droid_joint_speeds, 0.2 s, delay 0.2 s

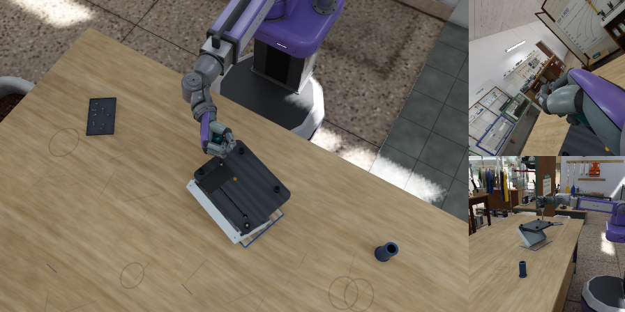R joints -5 96 40 88 -50 3, 670 251 357, -3 100 -1, 100 3 6, 0, tips 36 66 101, 18 32 74, 6 29 74, -8 26 69, -20 27 71. Torso joints 545. Base. Camera 1023 477 1300, -33 -22 -92, -53 85 -2

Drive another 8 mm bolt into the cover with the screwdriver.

[0.00, 0.00, 0.000, 0.00, 0.00, 0.00, 1.00, 0.000, 0.000, 0.000, 0.000, 0.000, 0.000, 0.000, 0.000, 0.000, 0.000, 0.000, 0.000, 0.000, 0.000, 0.000, 0.000, 0.000, 0.000, 0.00]
